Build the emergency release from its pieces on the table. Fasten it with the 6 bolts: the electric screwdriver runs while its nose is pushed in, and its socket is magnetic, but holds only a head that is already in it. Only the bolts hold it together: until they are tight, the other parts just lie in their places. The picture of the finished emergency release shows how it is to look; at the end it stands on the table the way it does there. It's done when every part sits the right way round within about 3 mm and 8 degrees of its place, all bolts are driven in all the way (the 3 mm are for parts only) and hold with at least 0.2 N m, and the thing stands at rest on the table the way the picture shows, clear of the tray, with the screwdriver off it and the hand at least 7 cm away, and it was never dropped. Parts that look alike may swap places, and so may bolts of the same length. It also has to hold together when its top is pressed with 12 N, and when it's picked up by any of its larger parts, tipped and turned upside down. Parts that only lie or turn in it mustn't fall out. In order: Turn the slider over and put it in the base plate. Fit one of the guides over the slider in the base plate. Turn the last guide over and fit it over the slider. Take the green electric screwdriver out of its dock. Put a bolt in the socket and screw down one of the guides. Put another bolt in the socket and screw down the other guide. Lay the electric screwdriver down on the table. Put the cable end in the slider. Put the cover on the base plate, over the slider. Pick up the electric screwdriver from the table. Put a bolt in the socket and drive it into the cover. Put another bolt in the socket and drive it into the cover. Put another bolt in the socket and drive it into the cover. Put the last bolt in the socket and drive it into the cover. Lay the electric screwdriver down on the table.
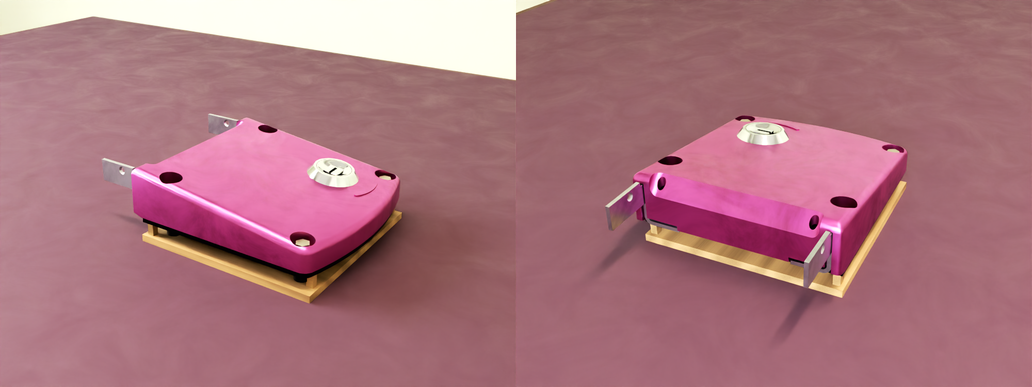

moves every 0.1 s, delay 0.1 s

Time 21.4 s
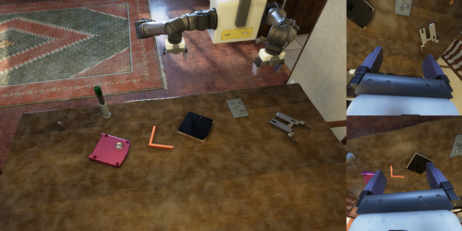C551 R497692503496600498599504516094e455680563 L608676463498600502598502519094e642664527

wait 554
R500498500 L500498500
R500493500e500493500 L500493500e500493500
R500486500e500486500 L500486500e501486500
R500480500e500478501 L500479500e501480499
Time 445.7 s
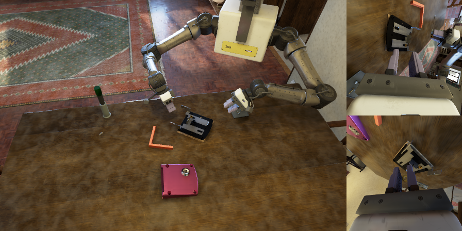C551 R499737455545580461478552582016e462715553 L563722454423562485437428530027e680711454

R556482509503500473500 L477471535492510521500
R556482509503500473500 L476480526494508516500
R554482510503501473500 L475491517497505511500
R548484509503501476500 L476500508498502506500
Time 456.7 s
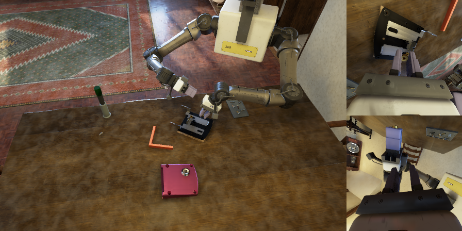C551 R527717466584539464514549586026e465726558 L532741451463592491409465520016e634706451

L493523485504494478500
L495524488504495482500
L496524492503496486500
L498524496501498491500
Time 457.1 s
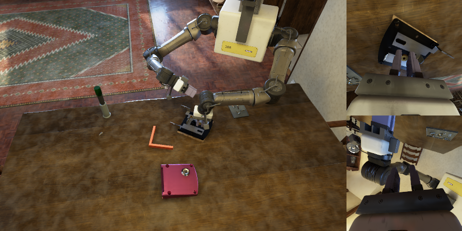C551 R527717466584539464514549586026e465726558 L528752445494600496401494510016e616704457

L499521498
L500515499
R500500500 L500508499
hold
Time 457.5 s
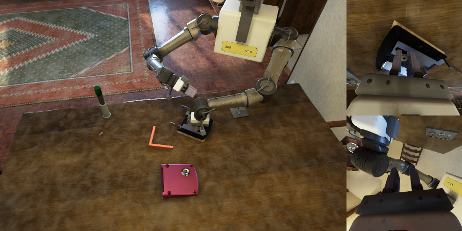C551 R527717466584539464514549586026e465726558 L527761443502600497400502508016e610707460

hold
hold
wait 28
L500501499497500501500
L500501498493500503500
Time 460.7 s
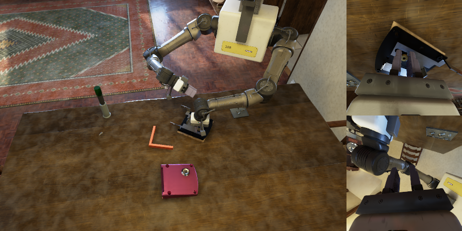C551 R527717466584539464514549586026e465726558 L527761443502600497400502509016e611708460

L500502499491500503500
L500503500493500503500
L499503500496500502500
hold
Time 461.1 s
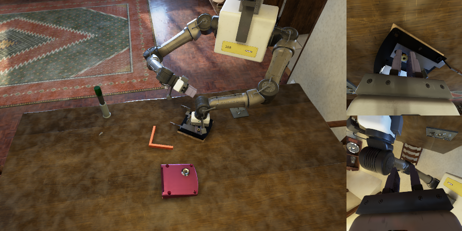C551 R526717466584539464514549586026e465726558 L527762443497599486400498509016e613708459

L500500500499500501500
hold
L500500500500500500500
L500500500
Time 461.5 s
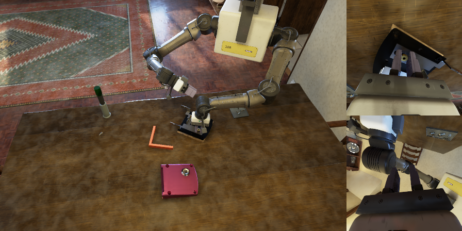C551 R527717466584539464514549586026e465726558 L527762443496599485400497509016e614708459

L500501500
L501502500499500499500
hold
L501500502
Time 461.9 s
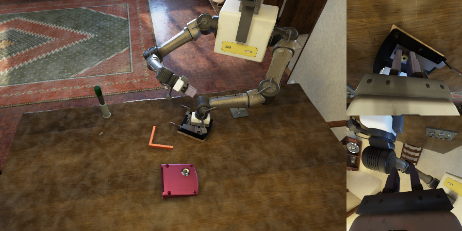C551 R527717466584539464514549586026e465726558 L527763443497599485400498509016e613708459

hold
L502500501501500500500
L501500501503500499500
L500501501504500498500
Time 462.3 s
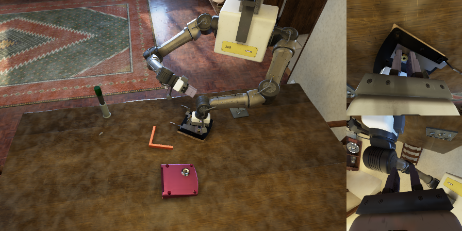C551 R527717466584539464514549586026e465726558 L528763443497599485400498509016e614708459

L499501500505500498500
L499501499505500498500
L500501497505500497500
L499501498504500498500
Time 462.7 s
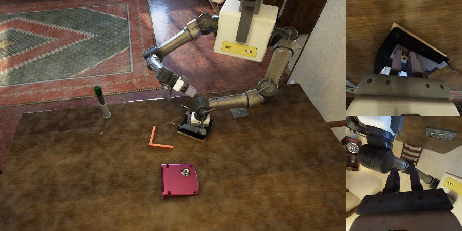C551 R527717466584539464514549586026e465726558 L528763443500600491400501509016e612709460

L499501498502500499500
hold
hold
hold
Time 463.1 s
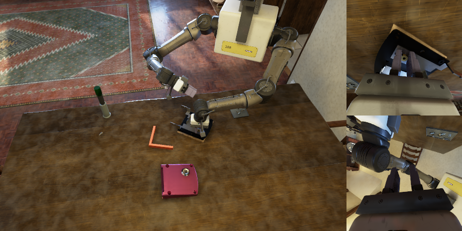C551 R527717466584539464514549586026e465726558 L527764443502600495400503509016e610709461

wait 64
L500500500500500500514
L500500500500500500507
hold
hold
hold
hold
hold
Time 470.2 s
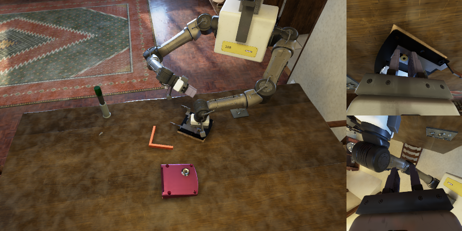C551 R527717466584539464514549586026e465726558 L527764443502600495400503509023e610709461

R498500501500500501500 L500498500
R494501501499501504524 L500494500
R485503502499502509500 L500485500
R476505503499502515500 L500478500e502486496
R466507503498503520500 L500475500
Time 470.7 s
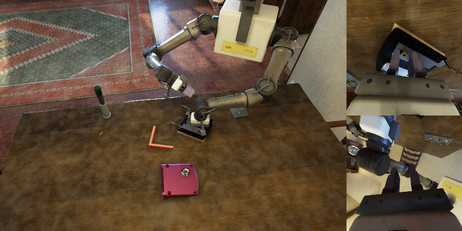C551 R522718467580546462511551585027e463724560 L527760443502600495400503509023e610707460

R461509504498504524500 L500477500
R460510505498505524500 L500485501
R460509505498505524500 L500492501
R458509504498504525500
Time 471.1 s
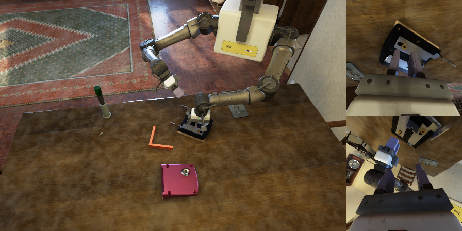C551 R507722469559568456498555583050e459715565 L527752443502600495400503509023e611702459

R456509503498504526500
R455508503498505526500
R455508504498505526500
R457506504498504525500
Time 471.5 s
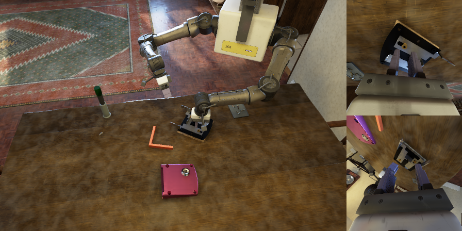C551 R488727470527583451483554582050e456709570 L527751443502600495400503509023e611702459

R458506503499504524500
R458505503498504524500
R457505504498505525500
R459505505498505525500
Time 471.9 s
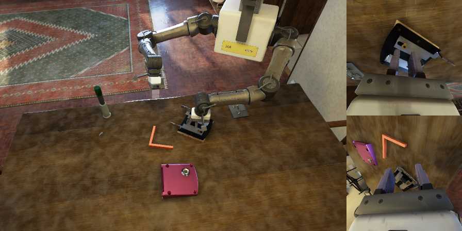C551 R467730472490585448468546583050e454705575 L527751443502600495400503509023e611702459

R460505505498504524500
R458505504498504525500
R456505505498504525500
R457505505497504525500
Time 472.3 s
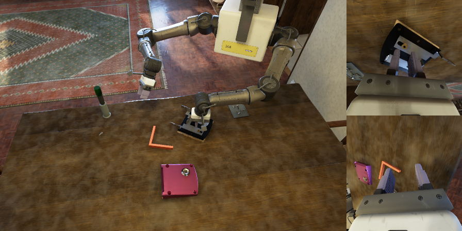C551 R452732473461576448460537584050e454705578 L527751443502600495400503509023e611702459

R459505505497504524500
R460504505498505525500
R459503505498505526500
R459502505497504526500
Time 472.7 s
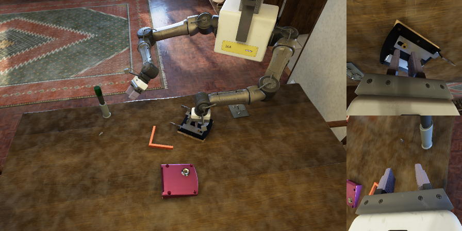C551 R431733476431552450453522586050e454706582 L527751443502600495400503509023e611702459

R460502505498504525500
R462502504498504524500
R462502503498504524500e501507495
R461503504497504524500
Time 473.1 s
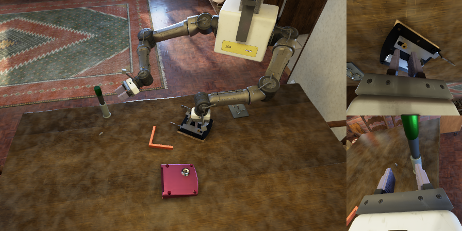C551 R417734477416527452453509588050e455709582 L527751443502600495400503509023e611702459

R462503503497504521500
R470504501498503515500
R480505499499502509500
R489504499500501505500
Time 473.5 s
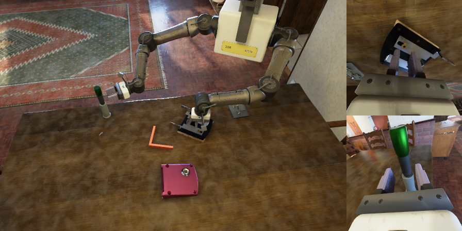C551 R402735478410502456456499590050e456712579 L527751443502600495400503509023e611702459

R495503499
hold
hold
hold
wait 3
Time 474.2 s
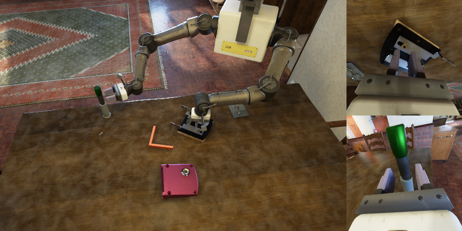C551 R400736478410500457457498590050e456714577 L527751443502600495400503509023e611702459

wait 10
R499500499
R497500498
R493500495
R486500492
R482500489499500500500
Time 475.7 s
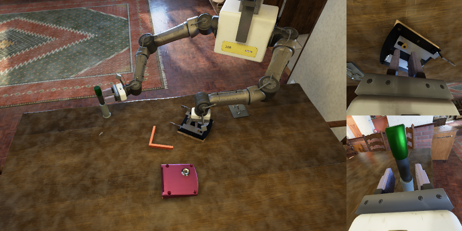C551 R398736477410500457457498590050e456714576 L527751443502600495400503509023e611702459

R483500491
R487501494
R493501497
R497500498
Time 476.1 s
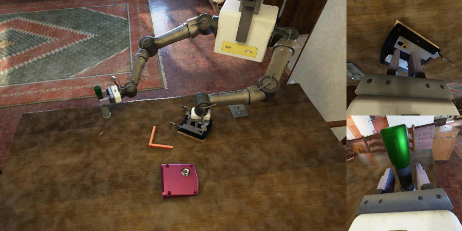C551 R391736474410500457457498590050e457715571 L527751443502600495400503509023e611702459

R499500499
hold
hold
R501500500500500500468
hold
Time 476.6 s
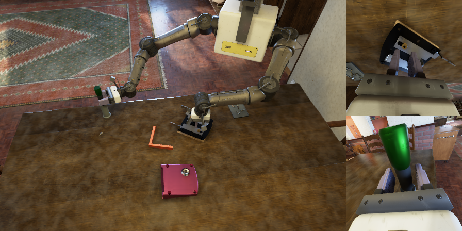C551 R391736473410500457457499590050e458715570 L527751443502600495400503509023e611702459

hold
hold
hold
hold
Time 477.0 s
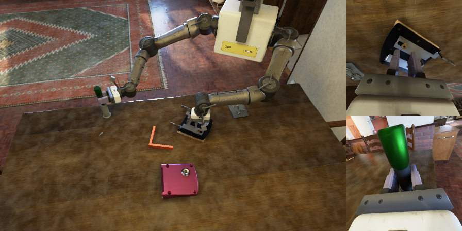C551 R391736473410500457457498590029e458715570 L527751443502600495400503509023e611702459

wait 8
R500500499
R500499499
R500497499
R500488499
R501478499
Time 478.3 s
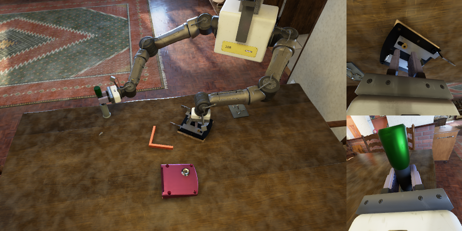C551 R391735473410500457457498590029e458715570 L528751443502600495400503509023e611702459

R500470500
R499467500
R499467500
R500469500
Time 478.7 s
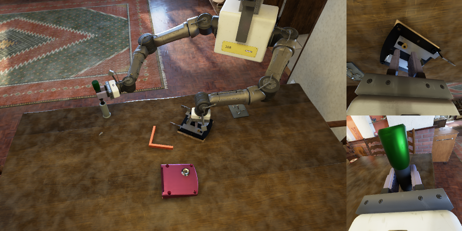C551 R391722473410500457457499590029e456710572 L528751443502600495400503509023e611702459

R500469500
R500468500
R499470500
R499475501
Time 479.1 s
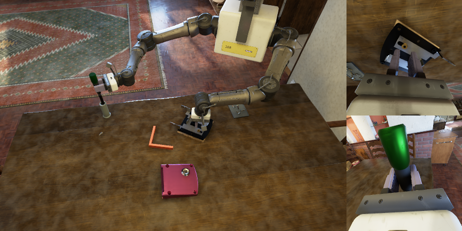C551 R391711473410500457457499590029e455707573 L528751443502600495400503509023e611702459

R499484501
R500492500
R500497500
hold
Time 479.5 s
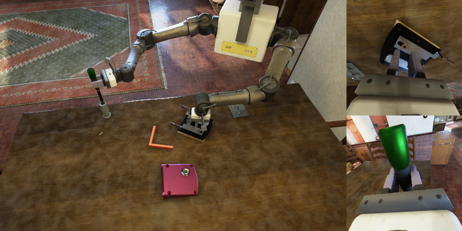C551 R391705473410500457457499590029e454704574 L528751443502600495400503509023e611702459

hold
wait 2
R500498500e499494500 L499498500e499495500
R500492500 L499492500
R499483500e500483500 L499484499e499483500
